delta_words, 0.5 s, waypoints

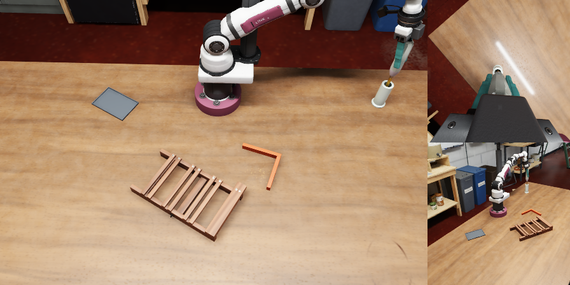R 569 872 870, 16 98 -15, -71 1 -70, 30. Camera 1084, -2 84 55, 100 3 0

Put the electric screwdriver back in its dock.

R right 3 down 46 tipaway 0 close 30
